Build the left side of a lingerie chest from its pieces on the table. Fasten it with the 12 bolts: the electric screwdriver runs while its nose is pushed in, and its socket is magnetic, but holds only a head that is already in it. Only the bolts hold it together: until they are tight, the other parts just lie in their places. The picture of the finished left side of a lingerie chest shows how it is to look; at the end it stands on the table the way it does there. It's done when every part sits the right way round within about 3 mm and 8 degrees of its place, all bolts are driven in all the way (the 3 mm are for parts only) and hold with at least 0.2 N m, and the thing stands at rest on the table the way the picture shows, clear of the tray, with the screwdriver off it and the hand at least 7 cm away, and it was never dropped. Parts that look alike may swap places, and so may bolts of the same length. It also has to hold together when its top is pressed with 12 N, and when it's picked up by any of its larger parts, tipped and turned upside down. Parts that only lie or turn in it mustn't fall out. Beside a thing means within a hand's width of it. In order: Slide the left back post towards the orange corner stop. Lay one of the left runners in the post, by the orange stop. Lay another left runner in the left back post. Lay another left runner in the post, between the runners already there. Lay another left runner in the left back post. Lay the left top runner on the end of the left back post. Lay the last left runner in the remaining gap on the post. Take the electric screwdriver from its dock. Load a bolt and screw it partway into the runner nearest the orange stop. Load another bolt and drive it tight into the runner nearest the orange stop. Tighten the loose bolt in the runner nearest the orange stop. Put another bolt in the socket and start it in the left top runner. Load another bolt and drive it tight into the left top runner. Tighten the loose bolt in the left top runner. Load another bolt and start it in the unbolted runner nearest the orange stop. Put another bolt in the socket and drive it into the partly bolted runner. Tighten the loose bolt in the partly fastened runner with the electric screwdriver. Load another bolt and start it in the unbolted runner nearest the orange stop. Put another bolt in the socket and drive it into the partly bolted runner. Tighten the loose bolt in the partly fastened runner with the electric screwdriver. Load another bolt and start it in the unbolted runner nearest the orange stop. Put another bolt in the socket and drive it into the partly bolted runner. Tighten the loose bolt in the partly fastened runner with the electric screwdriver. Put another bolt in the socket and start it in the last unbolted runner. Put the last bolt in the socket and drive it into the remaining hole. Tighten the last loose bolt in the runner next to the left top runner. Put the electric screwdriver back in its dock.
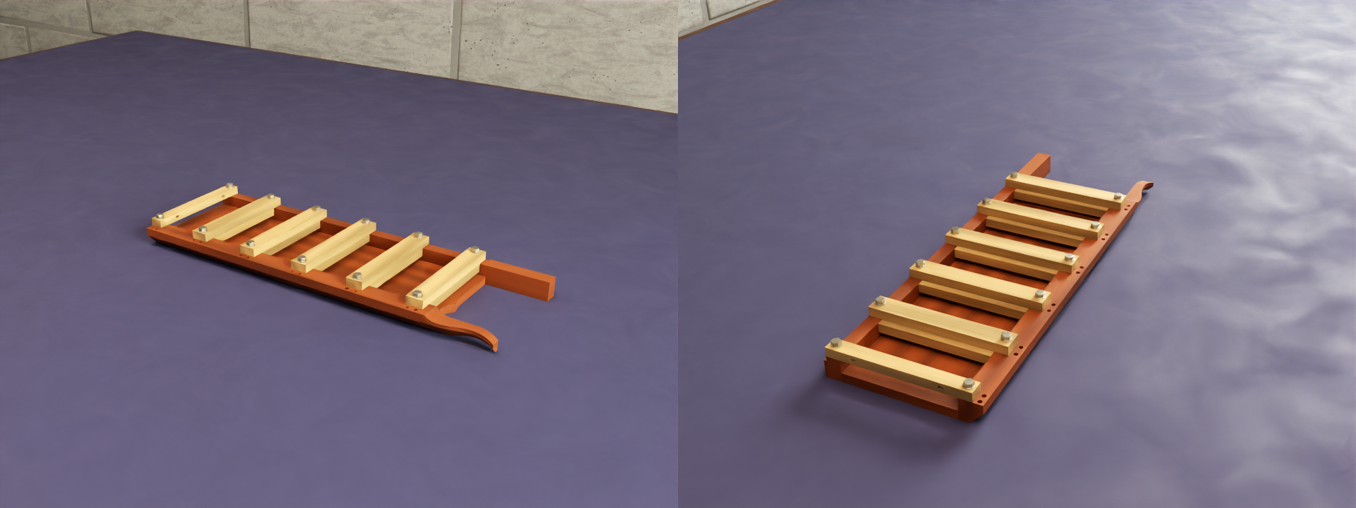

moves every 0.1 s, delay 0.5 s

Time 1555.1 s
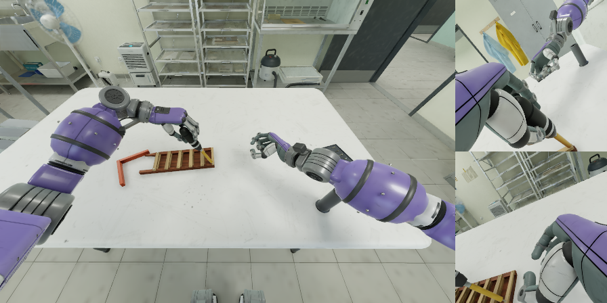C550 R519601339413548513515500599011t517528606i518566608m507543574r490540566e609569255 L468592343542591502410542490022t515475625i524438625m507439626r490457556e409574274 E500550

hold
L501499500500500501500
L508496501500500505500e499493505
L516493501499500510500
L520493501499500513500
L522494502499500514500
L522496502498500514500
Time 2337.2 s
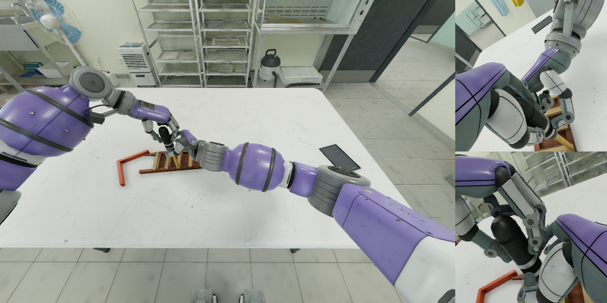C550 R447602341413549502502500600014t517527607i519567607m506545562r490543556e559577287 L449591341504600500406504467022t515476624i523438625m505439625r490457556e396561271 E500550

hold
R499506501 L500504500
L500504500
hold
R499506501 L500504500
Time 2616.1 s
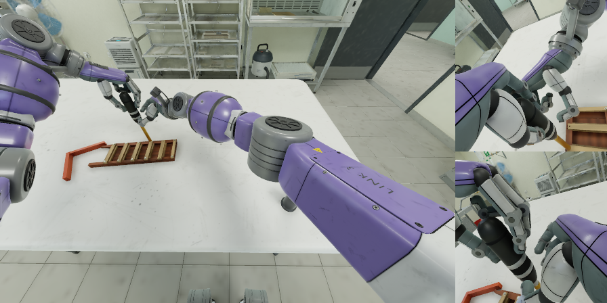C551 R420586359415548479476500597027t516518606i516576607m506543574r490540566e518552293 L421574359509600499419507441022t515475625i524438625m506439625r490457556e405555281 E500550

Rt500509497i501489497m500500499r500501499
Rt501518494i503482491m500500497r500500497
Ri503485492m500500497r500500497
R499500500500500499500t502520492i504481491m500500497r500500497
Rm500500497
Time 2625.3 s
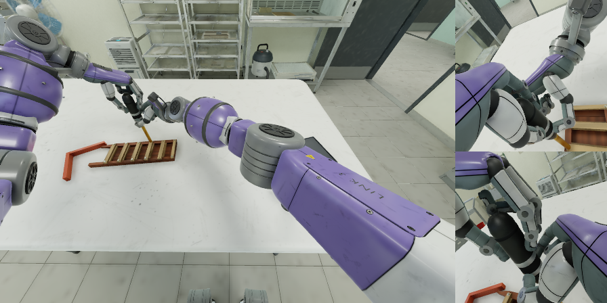C551 R419588359414546480477498597014t517526607i518565608m506545563r490543555e519555292 L422575359506600499419504441021t516475625i524437625m505439626r490457556e405556281 E500550

hold
hold
hold
hold
hold
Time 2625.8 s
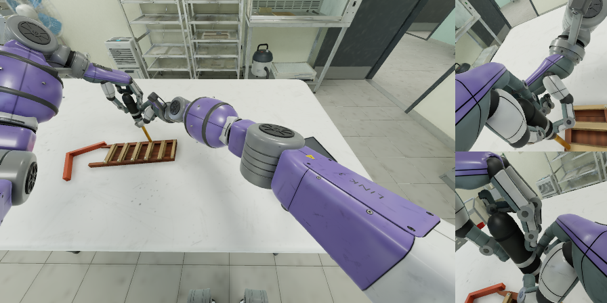C551 R419588359414546480477498597014t517526607i518565608m506545563r490543555e519555292 L422575359506600499419504441021t515475625i524437625m505439626r490457556e405556281 E500550

Rt501519490 Lt501478494
hold
hold
hold
hold
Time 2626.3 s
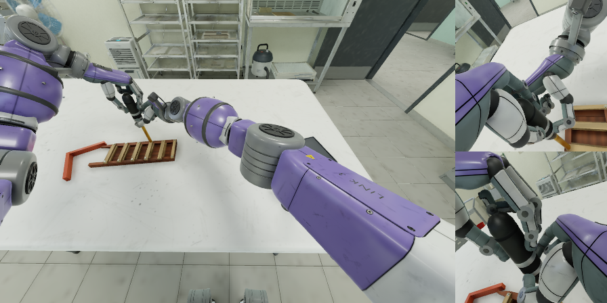C551 R419588359414546480477498597014t517526607i518565608m506545563r490543555e519555292 L422575359506600499419504441021t515475625i524437625m505439626r490457556e405556281 E500550

hold
hold
Lt500478494
hold
Lt500478493
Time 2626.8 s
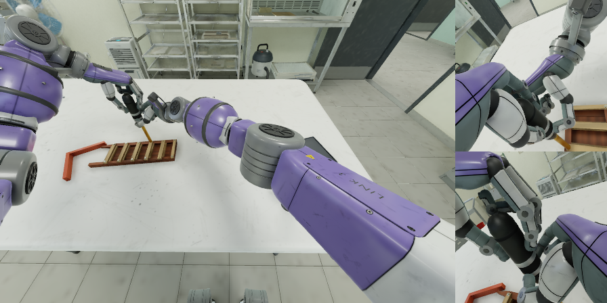C551 R419588359414546480477498597014t517526607i518565608m506545563r490543555e519555293 L422575359506600499419504441021t515475625i524437625m505439626r490457556e405556281 E500550

hold
hold
Lm501511495
hold
hold
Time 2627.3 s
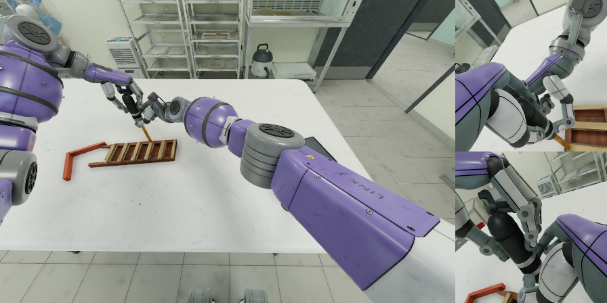C551 R419588359414546480477498597014t517526607i518565608m506545563r490543555e519555293 L422575359506600499419504441022t515475625i524437625m505439626r490457556e404556281 E500550

hold
hold
hold
hold
hold
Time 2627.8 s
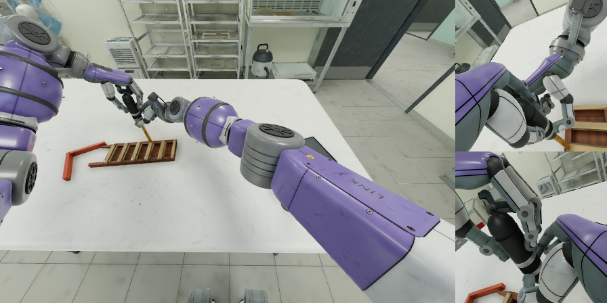C551 R419588359414546480477499597014t517526607i518565608m506545563r490543555e519555292 L422575359506600499419504441022t515475625i524437625m506439626r490457556e404556281 E500550

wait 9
Rt501519491
Rt500509496i502490496 L501498499
Rt500499500i500499500
R501503500i500501500 Lm499512494
Rt499499499i499502500
Rt498498499i499503500 Lt502478494
Rt498497500i499503500
Rt498493500i499509500m500499505r500498504
Rt498493500i499507500m500499506r500499505
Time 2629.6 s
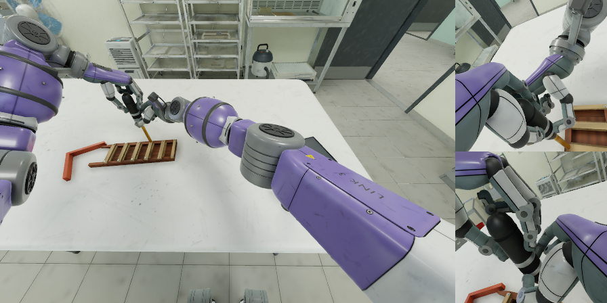C551 R419588359414546480477499597015t518524608i518564608m506545563r490543555e519555293 L422575359506600499419504441022t514475624i524438625m506438626r490457556e404556281 E500550

Rt499497499m500500506r500499505 Lm500512495
Rt500501500m500500506r500499506
R502501501t501500500i500503500m500500505r500499505
R506501501m500499504r500499504 Lt502478494
R512501502r500499502e515498506
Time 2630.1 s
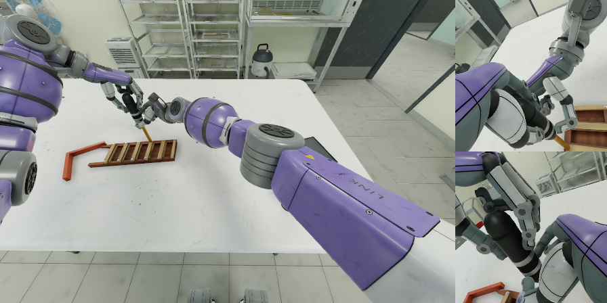C551 R420588359414547480477499597024t516519607i517572608m506544565r490542557e519555292 L422575359506600499419504441022t514475625i524438625m506439626r490457556e404556281 E500550

R517499503m500500501
R523499505m500500501r500500501 L494500495503500496500
R527499506 L483501488508500489500t503478494
R521500504 L474502482511500485500
R510500502 L472504479512500483500
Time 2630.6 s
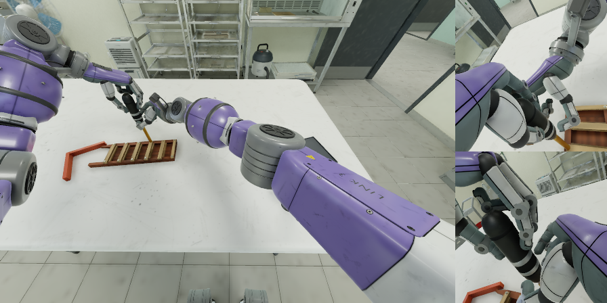C551 R420589359414547480477499597028t516517607i516576608m506544573r490541565e520555293 L422575359506600499419504441022t514475625i524438625m506439626r490457556e404556281 E500550

L474506480512500483500
L474508482512500484500
L481506487509500488500
L491501494504500494500
L499497499
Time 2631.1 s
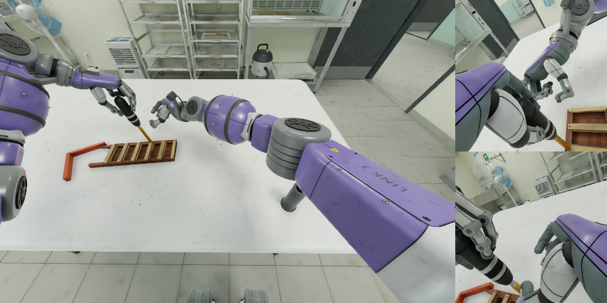C551 R432589362414547480477499597029t516517607i516577608m506544574r490540566e532555297 L415575354521597511421523443022t515475625i524438625m506439626r490457556e398563270 E500550

L501494500t501478493
L501492500
L500490499
L503491497498500502500
L508493495496500505500t500478494
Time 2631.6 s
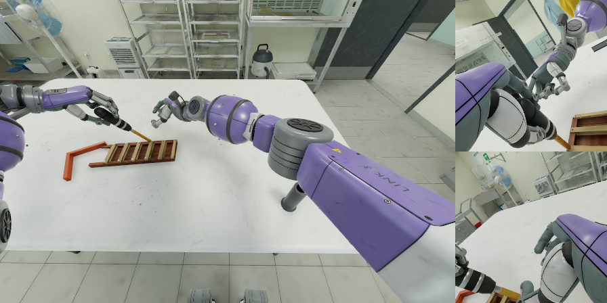C551 R432589362414547480477499597029t516517607i516577608m506544574r490540566e533555297 L407577348540588525428547448022t516475625i524438625m506439626r490457556e396568263 E500550

L515495492494500508500
L519495489492500511500
L522493487491500513500
L523492487491500512500
L522493488491500511500
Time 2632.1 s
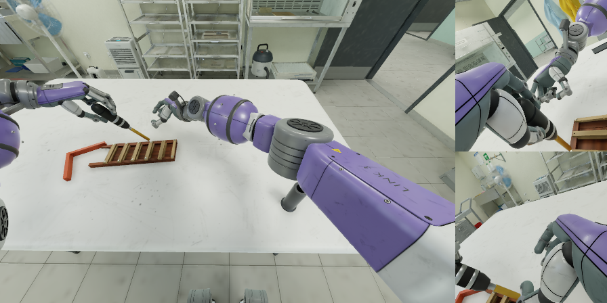C551 R432589362414547480477499597029t516517607i516577608m506544574r490540566e532555297 L408574348539589524428545448022t516475624i524438625m506439626r490457556e395567263 E500550

L519494490492500510500
L515495492494500509500
L513496493495500507500
L509497495497500504500
hold
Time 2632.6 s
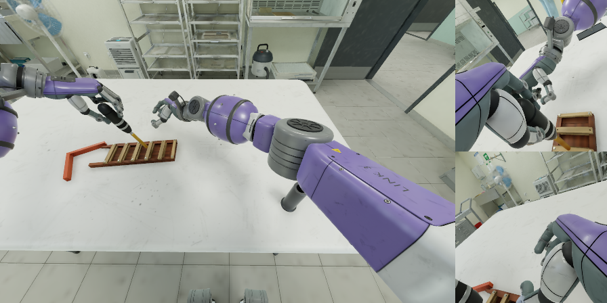C551 R432589362414547480477499597029t516517607i516577608m506544574r490540566e532555297 L418571341519598509421520442022t515475625i524438625m506439626r490457556e393564262 E500550

Lt502478494
hold
hold
hold
hold
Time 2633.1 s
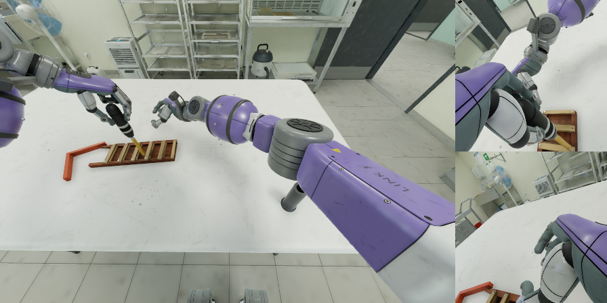C551 R432589362414547480477499597029t516517607i516577608m506544574r490540566e532555297 L424570337506600500420505441022t515475625i524438625m506439626r490457556e393562264 E500550

hold
hold
hold
hold
hold
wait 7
